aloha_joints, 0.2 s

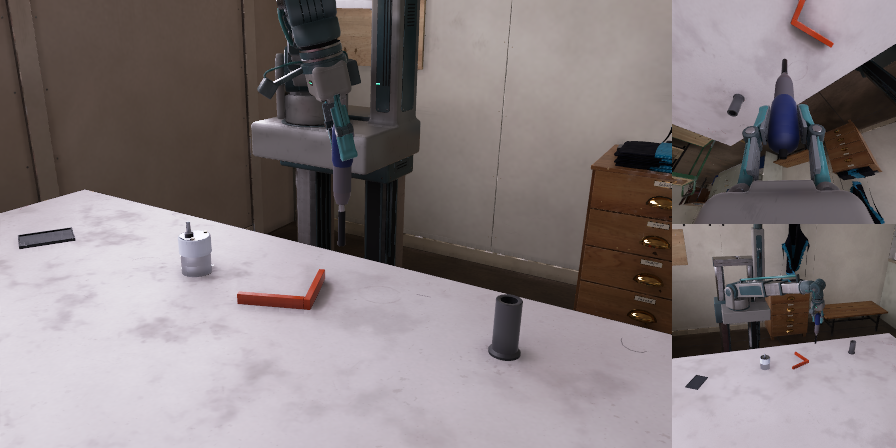R joints -36 105 118 118 13 -107 79, 558 426 289, -17 15 -97, -64 -77 -1, 34. Torso joints 605. Base. Camera 1387 972 515, -78 -53 -34, -56 83 0
[-0.624, 1.826, 0.118, 0.118, 0.230, -1.866, 1.376, 0.35, 0.605, 0.000, 0.000, 0.000]

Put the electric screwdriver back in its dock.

[-0.703, 1.817, 0.136, 0.136, 0.235, -1.834, 1.453, 0.00, 0.605, 0.000, 0.000, 0.000]
